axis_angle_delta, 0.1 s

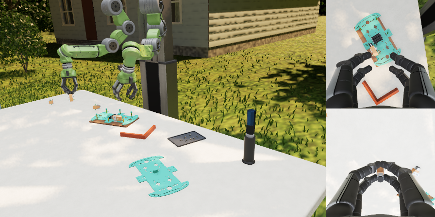R 456 -200 106, 10 14 -98, -87 49 -1, 0, tips 18 -5 146, 18 5 146, -18 12 146, -18 -14 146. L 393 297 157, 0 -37 -93, -98 16 -7, 42, tips 18 29 147, 18 -29 147, -18 -29 147, -18 30 147. Base. Camera 1157 1428 550, -64 -70 -33, -72 69 -5

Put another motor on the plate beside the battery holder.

right position: 1.1 5.1 0.9; rotation: 0.69 -0.52 0.51 6.9; thumb: 0.0 1.4 -0.7; index: 0.0 -2.2 -1.2; middle: 0.0 -2.2 -1.1; ring: 0.0 2.2 -1.1
left position: 1.0 -4.8 0.7; rotation: -0.93 -0.16 -0.34 10.2; gripper: 4.1; thumb: 0.0 0.0 0.0; index: 0.0 0.0 0.0; middle: 0.0 0.0 0.0; ring: 0.0 0.0 0.0
base: 0.0 0.0 0.0
